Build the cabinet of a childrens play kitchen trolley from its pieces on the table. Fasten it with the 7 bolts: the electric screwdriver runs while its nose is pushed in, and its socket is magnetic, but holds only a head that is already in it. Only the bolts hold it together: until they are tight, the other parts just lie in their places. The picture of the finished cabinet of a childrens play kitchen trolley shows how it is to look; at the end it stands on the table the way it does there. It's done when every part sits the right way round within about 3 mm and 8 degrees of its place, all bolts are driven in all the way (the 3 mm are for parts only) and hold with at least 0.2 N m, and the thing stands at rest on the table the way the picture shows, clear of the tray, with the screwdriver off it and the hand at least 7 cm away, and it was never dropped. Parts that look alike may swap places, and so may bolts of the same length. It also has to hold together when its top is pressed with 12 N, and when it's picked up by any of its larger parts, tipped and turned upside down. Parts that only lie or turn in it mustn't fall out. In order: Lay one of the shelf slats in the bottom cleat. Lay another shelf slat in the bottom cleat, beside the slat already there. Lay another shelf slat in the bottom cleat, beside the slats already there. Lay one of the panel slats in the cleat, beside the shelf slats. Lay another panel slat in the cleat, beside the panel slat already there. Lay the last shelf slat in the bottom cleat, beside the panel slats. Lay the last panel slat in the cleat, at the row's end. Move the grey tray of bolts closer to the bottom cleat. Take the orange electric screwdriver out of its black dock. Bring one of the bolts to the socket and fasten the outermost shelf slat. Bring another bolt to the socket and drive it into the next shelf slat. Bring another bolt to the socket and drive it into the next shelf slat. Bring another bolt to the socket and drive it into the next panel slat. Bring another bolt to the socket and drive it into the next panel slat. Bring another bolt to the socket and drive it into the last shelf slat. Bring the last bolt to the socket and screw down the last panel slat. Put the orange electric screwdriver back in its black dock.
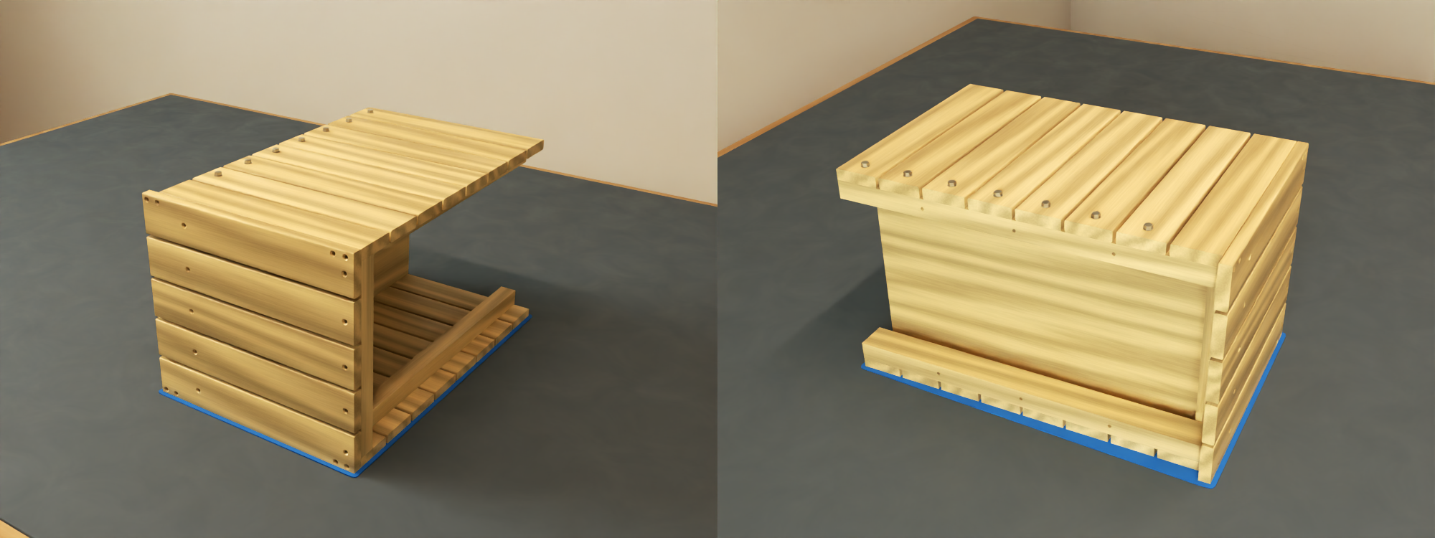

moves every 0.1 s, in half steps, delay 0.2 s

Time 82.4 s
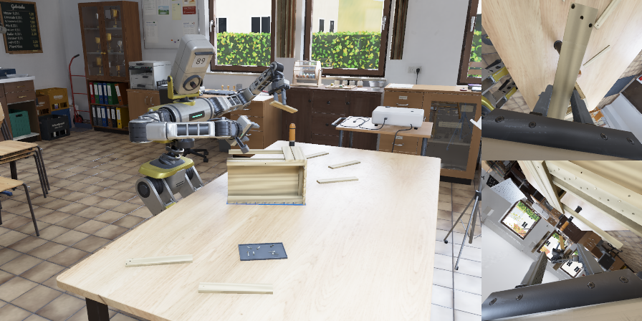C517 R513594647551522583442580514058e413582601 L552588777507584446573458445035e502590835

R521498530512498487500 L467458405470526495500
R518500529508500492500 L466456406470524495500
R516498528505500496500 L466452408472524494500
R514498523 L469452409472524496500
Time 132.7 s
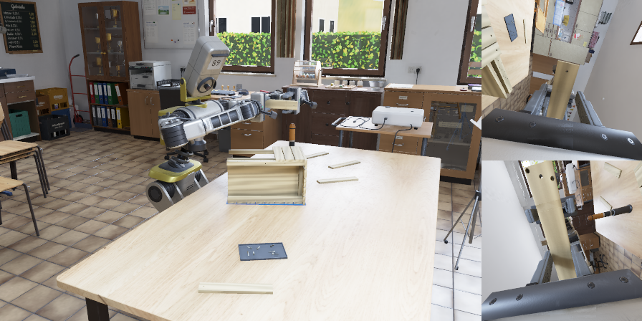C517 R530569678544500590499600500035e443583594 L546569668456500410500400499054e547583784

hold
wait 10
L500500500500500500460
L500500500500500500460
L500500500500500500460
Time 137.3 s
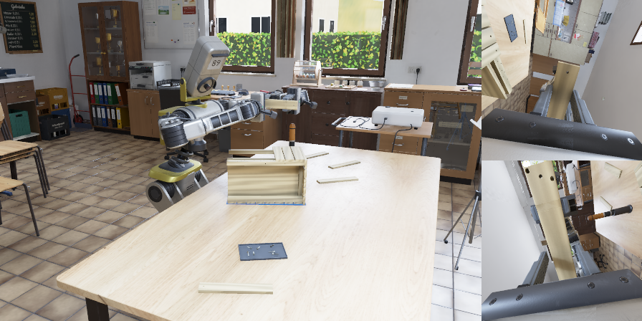C517 R529569677544500590499600500056e443583594 L546569668456500410500400499035e547583784

R480500461495500504500e465488495 L508508520501504493500
R477500460487500512500 L502516514507510484500
R477502464479500517504 L491526504511518474500
R480508467471502525500 L480536489514526462500
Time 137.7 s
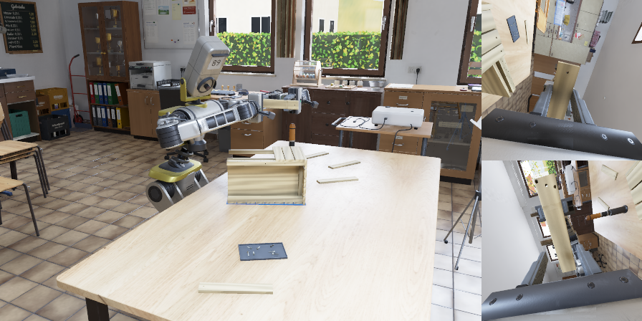C517 R527569671544502590498600499056e438583593 L547570671455502411498400499035e547583787

R480514463465504530500 L473542476519532456500
R478524457462504533497 L470546474521534452500
R476534447461506536500 L472548473523532450500
R474542437458506535500 L473548472524530449500
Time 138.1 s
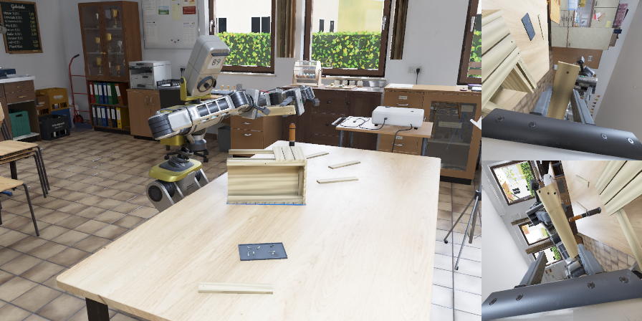C517 R522571664543528586481596479060e432574594 L544577670443524422471405491035e548578778

R472544427457508533500 L476548473524530449500
R469542420461508531500 L479548474524528449500
R466538417463508530500e490478508 L482546477526526448500
R464532418464508528500 L484544476527524450500
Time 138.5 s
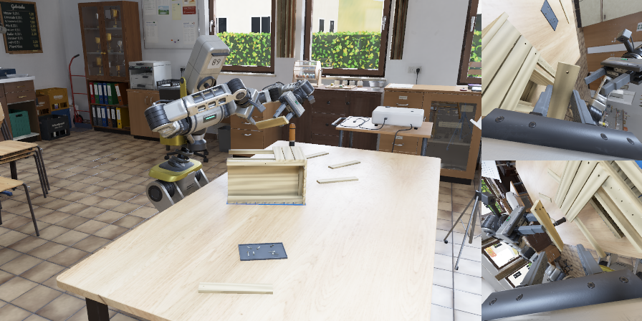C517 R516579650535562570457577454057e430568595 L538588664442558443436424488035e547569762

R459526417463508526500 L484544476527522450500e462452429
R456522414464508523500 L485544474528520447500
R452522414465510521500 L487542473528516447500
R451522417467510520500 L487542473528514447500
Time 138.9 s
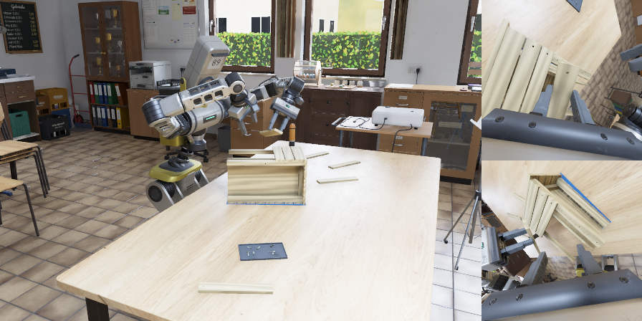C517 R508586632524584548439552440057e427564597 L534598659462586467411456490035e541560747

R449524419467508520500e480498499 L487542475527512450500
R449528424469508519500 L488540477522510454500
R450528432470508517500 L492540480519508462500
R455526438474506515500 L494538485513506473500
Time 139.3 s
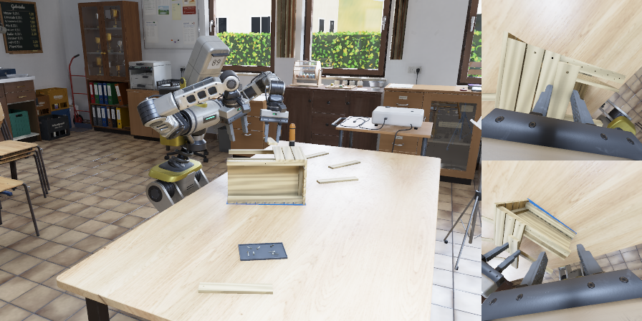C517 R497591613512596524428525435057e423564597 L531607653496599490400495496035e530552731

R461520447477506514500 L495532493507502484500
R470514463484504509500 L497524499
R480506478489502505500 L500514500502500499500
R491502489 L500506500
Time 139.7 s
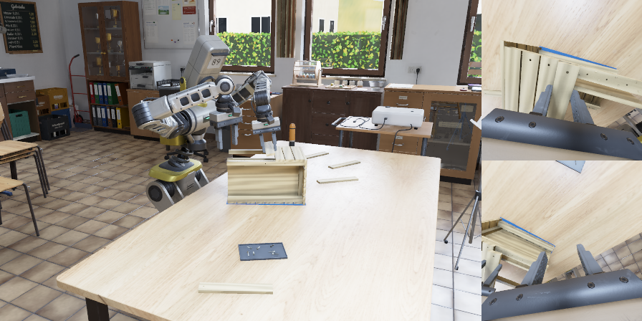C517 R487596600502600505423504437057e419566596 L530615650517599499401517501035e522552722

L500502500500500500500
hold
hold
hold
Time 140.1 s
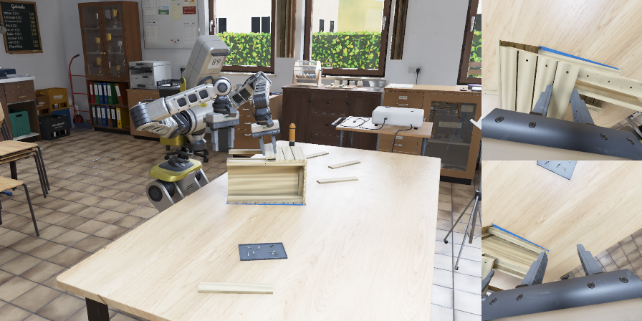C517 R485597596500600500422500437057e417568596 L530617650518598500402518501035e522553721

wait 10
L498502501
L498506501501500502500
L500508500
L501508502501500502500
L501508502
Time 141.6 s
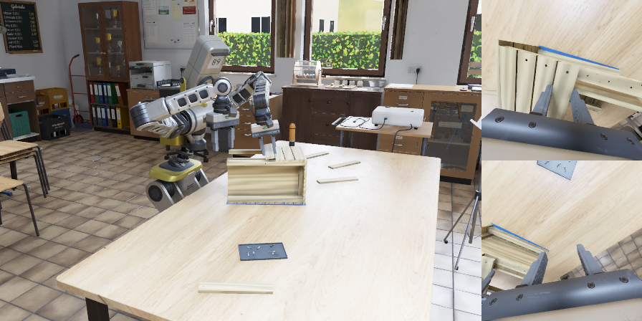C517 R485597596500600500422500437057e417567596 L530618650517598500402517501035e523553721

hold
L500502500
hold
hold
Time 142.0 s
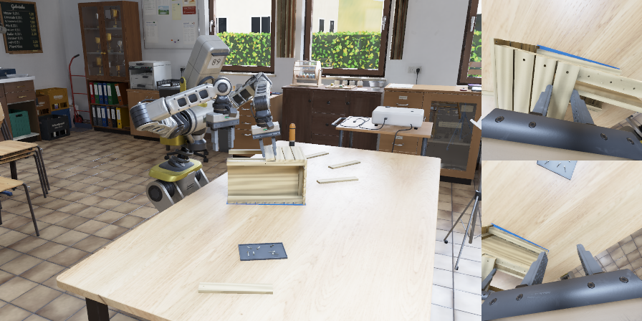C517 R485597596500600500422500437057e417567596 L530619650517599500401517501035e523554721

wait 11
L500500500500500500514
hold
L500500500500500500487
hold
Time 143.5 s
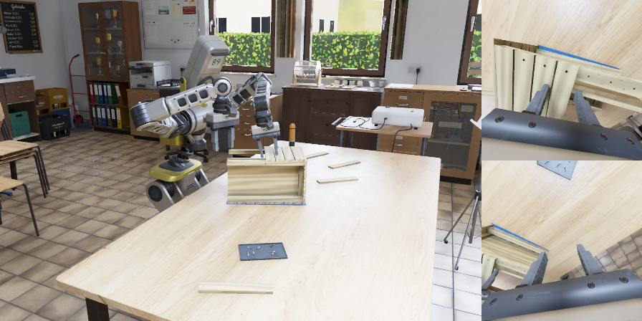C517 R485597596500600500422500437057e417567596 L530619650517599500401517501049e523554721

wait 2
L500500500500500500503
hold
L500500500500500500507
hold
